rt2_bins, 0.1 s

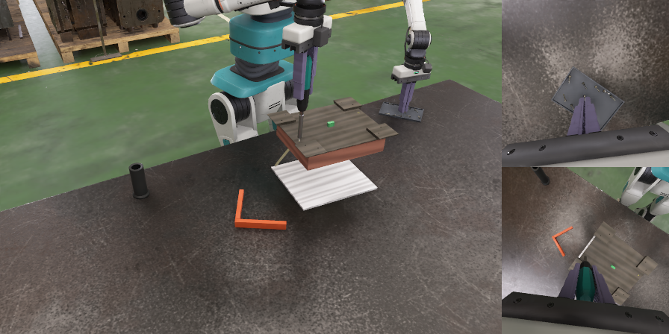R 490 -335 325, 0 0 -100, -14 99 0, 27. L 428 308 15, 0 0 -100, -40 -92 0, 2. Base. Camera 1111 -1067 802, -60 54 -59, 67 74 0

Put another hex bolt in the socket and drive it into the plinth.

0 128 128 125 128 129 129 255 128 128 128 128 128 128 255 128 128 128
